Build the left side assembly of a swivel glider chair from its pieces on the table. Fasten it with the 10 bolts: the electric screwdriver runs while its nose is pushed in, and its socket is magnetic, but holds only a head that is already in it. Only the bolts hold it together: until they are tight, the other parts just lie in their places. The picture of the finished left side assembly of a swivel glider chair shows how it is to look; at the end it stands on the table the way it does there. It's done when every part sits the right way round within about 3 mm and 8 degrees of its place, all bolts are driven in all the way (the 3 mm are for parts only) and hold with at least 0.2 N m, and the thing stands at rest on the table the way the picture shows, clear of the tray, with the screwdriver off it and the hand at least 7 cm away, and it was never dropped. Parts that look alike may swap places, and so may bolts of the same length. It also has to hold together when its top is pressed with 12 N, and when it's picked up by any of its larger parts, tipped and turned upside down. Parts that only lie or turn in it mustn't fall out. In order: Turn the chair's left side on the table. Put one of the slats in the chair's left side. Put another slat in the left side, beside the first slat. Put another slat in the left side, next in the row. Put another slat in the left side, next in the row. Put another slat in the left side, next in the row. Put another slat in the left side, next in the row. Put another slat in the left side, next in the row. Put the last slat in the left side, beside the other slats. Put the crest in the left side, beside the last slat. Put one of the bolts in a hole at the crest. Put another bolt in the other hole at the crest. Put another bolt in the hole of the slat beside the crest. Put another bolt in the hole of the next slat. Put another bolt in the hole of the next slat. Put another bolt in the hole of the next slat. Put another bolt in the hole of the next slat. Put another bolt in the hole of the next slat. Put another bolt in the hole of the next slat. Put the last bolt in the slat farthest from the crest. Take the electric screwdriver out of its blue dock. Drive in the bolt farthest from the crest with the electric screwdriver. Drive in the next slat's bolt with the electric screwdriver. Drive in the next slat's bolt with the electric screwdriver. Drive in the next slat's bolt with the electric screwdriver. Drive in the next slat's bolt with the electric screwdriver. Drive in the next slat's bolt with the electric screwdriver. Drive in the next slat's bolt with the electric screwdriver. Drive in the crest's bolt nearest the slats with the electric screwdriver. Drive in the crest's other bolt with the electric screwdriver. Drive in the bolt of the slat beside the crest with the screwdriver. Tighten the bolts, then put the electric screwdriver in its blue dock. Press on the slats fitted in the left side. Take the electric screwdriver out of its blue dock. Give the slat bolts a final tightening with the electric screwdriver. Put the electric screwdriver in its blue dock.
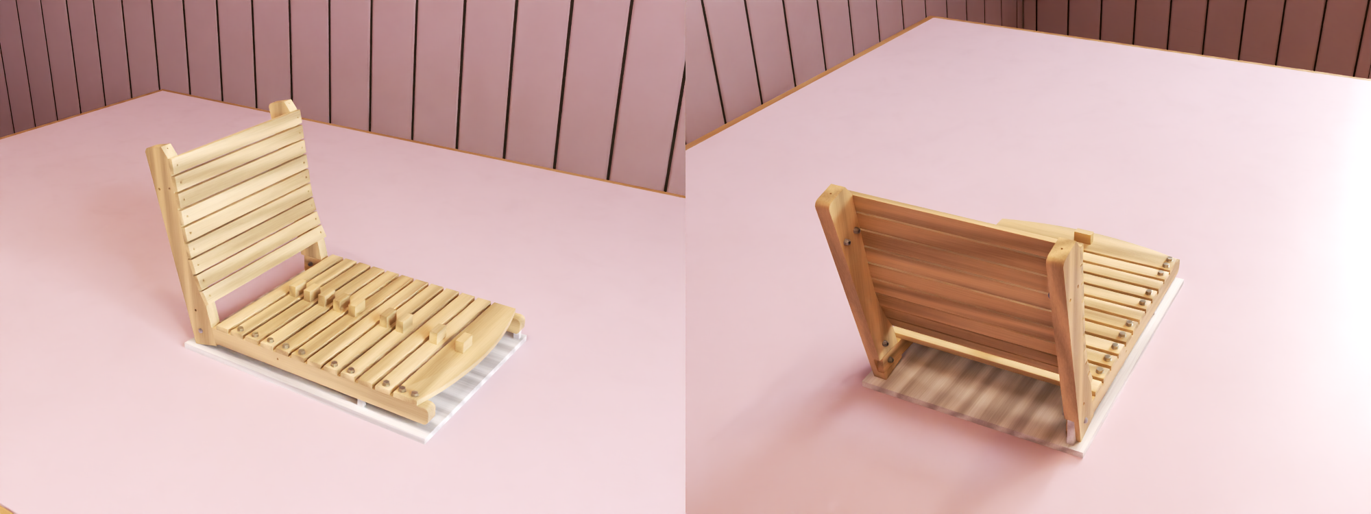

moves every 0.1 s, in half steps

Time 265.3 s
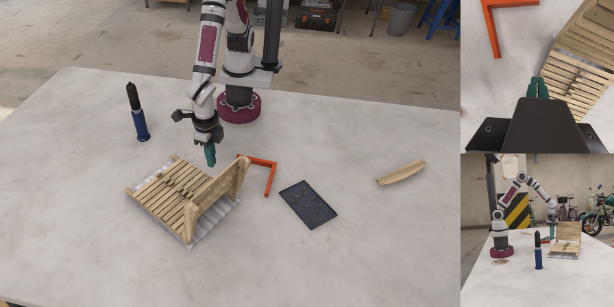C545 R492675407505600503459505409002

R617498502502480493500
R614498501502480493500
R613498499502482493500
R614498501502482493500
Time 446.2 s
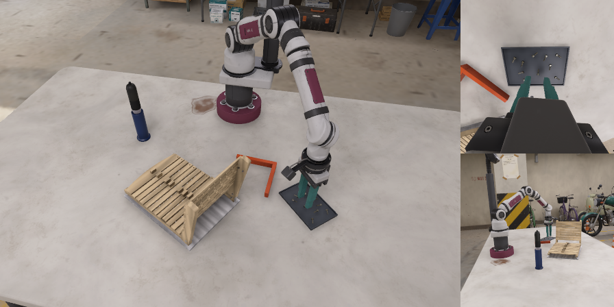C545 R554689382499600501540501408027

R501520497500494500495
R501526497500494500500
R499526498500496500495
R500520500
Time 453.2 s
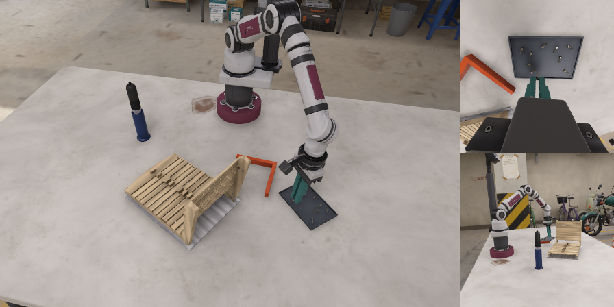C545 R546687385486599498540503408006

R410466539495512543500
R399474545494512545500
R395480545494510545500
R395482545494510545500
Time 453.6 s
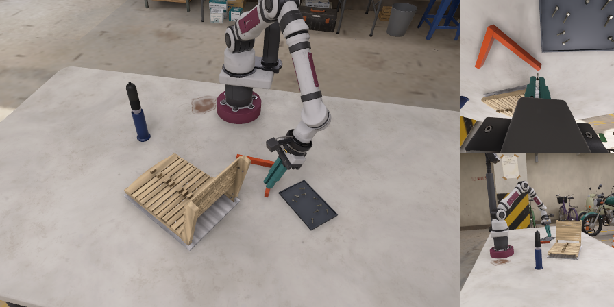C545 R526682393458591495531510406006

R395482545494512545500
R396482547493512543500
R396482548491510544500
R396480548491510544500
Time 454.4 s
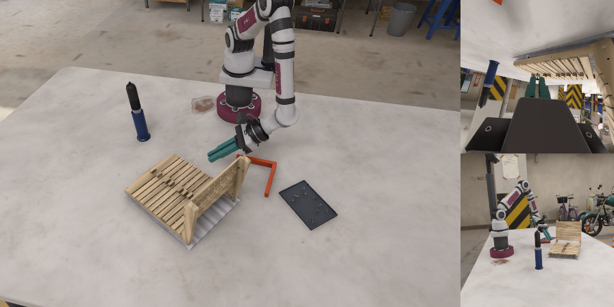C545 R485674413415553494513509401006

R402488546488506541500
R402492546488506541500
R408502544488506537500
R417516541488506535500
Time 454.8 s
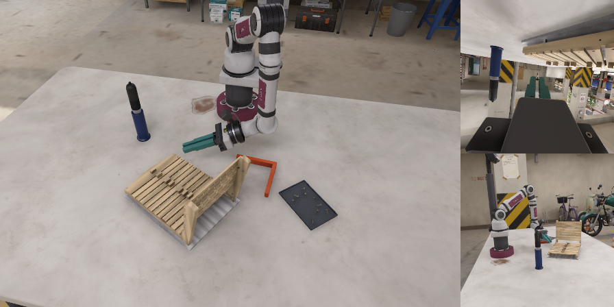C545 R466673422404529494507503400006

R436528533489504528500
R458536525492502518500
R478532515495500510500
R490524508
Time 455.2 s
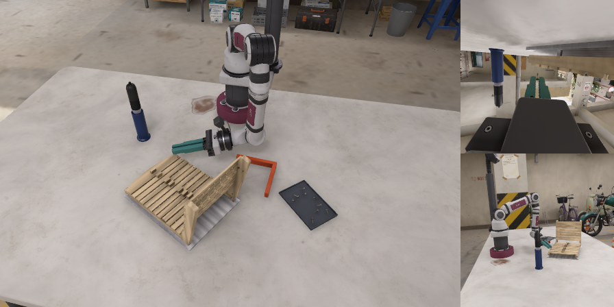C545 R458680427402517494506499400006

R498514505
hold
hold
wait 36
R501502502502500499500
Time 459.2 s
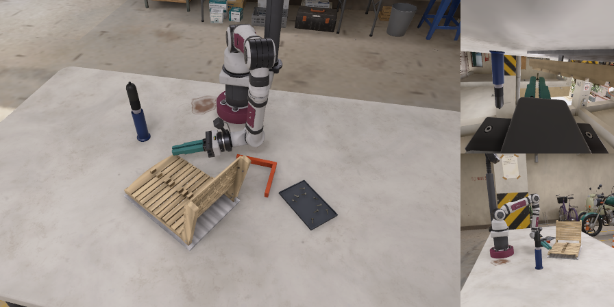C545 R458681427402517494506499400006

R501504504
R502506506
R501506504502500499500
hold
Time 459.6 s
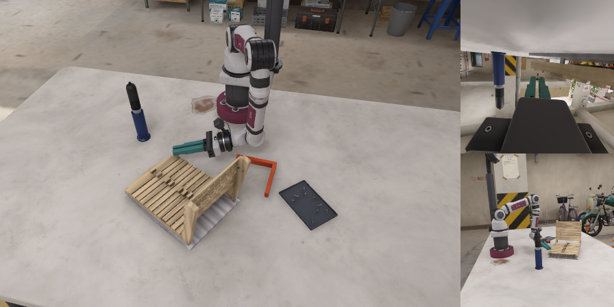C545 R458682428402517494506500400006

hold
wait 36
R500502500
R500504500
R500504500
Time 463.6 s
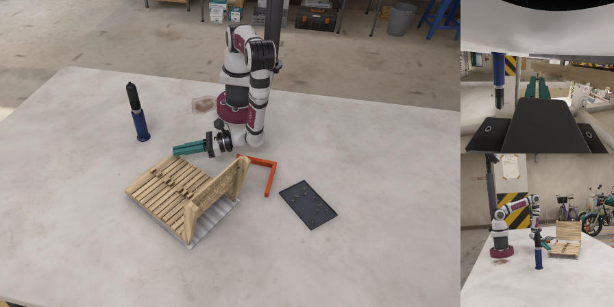C545 R458682428402518494506500400006

R500504500
R500506500
R501506502
hold
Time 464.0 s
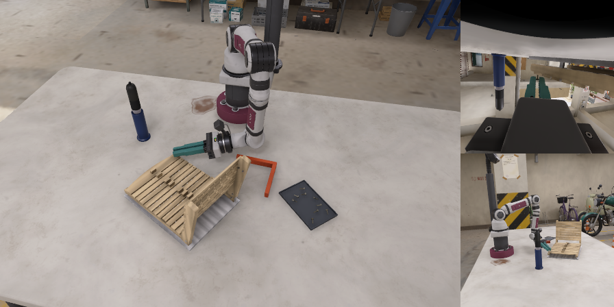C545 R458684428402518494506500400006

hold
R500500500
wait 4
R500504500
R500506500
R500506500
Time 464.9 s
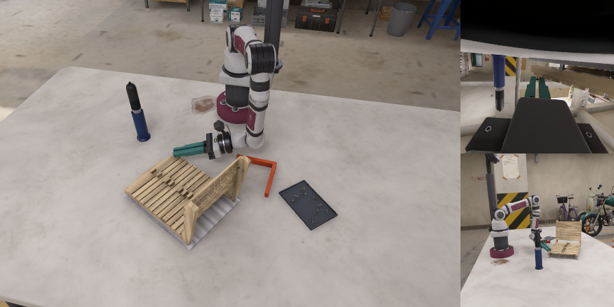C545 R458684428402518494506500400006

R500506500
hold
R500502500
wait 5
R500500500
R499500498
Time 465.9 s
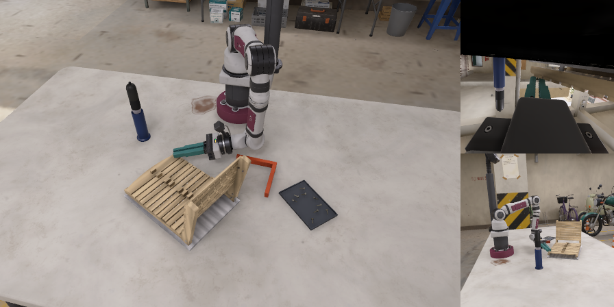C545 R458685428402517494506500400006

hold
hold
R499502498499500498500
hold
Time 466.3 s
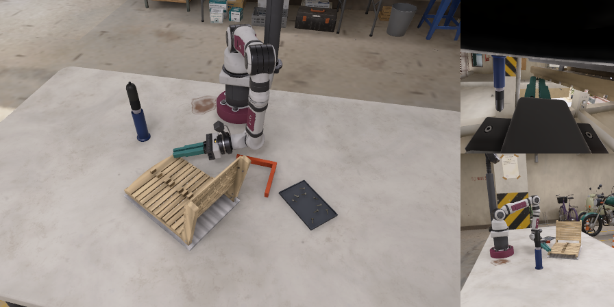C545 R458685428402518495505500400006

hold
hold
hold
hold
hold
hold
R497502499
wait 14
R497502497
hold
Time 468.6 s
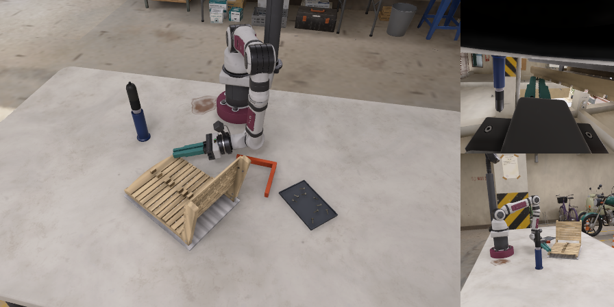C545 R458685428402518495505500400006

hold
R497504499
hold
hold
hold
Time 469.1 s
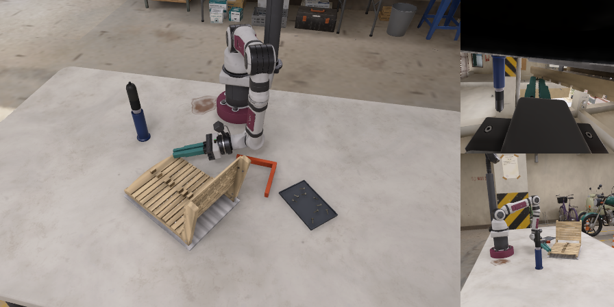C545 R458685428402518495505500400006

hold
hold
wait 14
R497502497
hold
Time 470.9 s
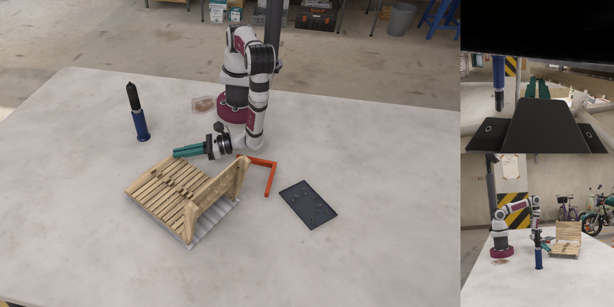C545 R458685428402518495505500400006

R497500497
hold
R497502499
hold
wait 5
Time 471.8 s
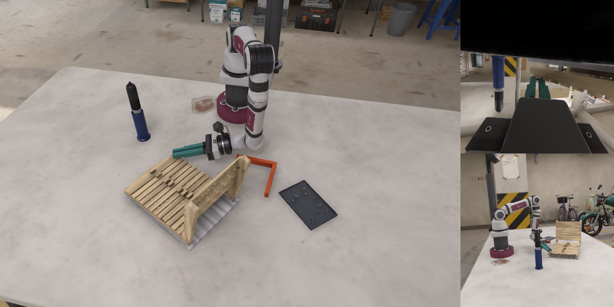C545 R458685427402518495506500400006

hold
hold
hold
R500500500
R502500499
hold
hold
R500502500
hold
hold
hold
hold
hold
hold
hold
R502500499
hold
hold
hold
R502502499
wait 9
R504500499
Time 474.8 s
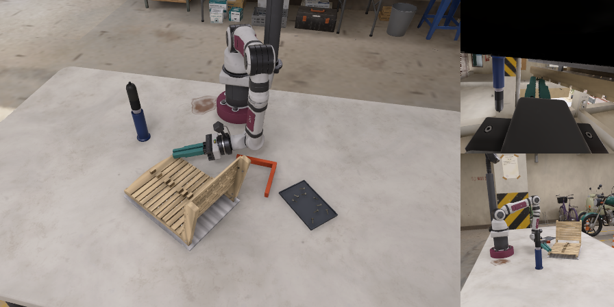C545 R458685427402518495505500400006

hold
R504502499
hold
hold
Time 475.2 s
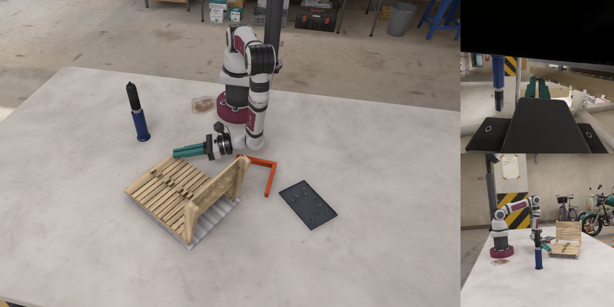C545 R458685427402518495505500400006

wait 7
R503502497500500500506
hold
hold
hold
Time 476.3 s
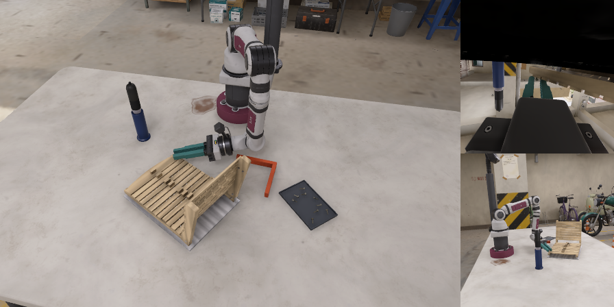C545 R458685427402517495505500400012

hold
hold
hold
hold
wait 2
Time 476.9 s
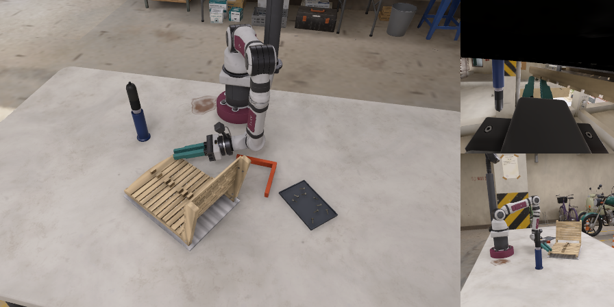C545 R458685427402517495505500400012

hold
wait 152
R500492500499500498500
R503484501499502498500
R514472497493510494500
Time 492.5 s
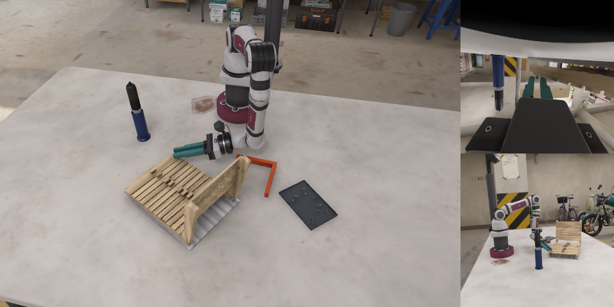C545 R459683427402518495505500400012

R531464490486518491500
R551464482475526484500
R570474475468532478503
R586488467465536475500
